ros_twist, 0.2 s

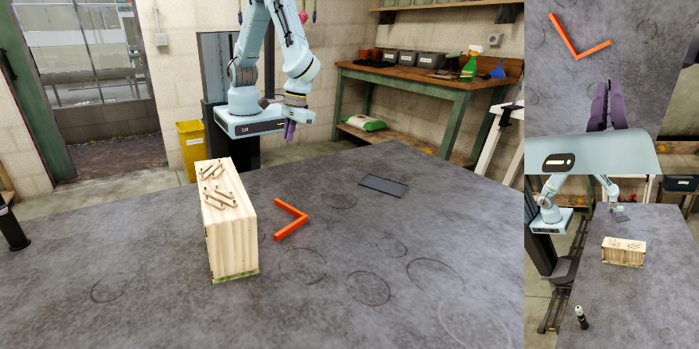R 585 -56 228, 2 -21 -98, -99 -14 1, 6. Base. Camera 1273 -430 521, -81 34 -48, 40 92 -2

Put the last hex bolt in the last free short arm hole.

twist: {linear: {x: -0.011, y: -0.206, z: 0.000}, angular: {x: 0.53, y: 0.07, z: -0.15}}
gripper: {position: 0.000}
cmd_vel: {linear: {x: 0.000, y: 0.000}, angular: {z: 0.00}}
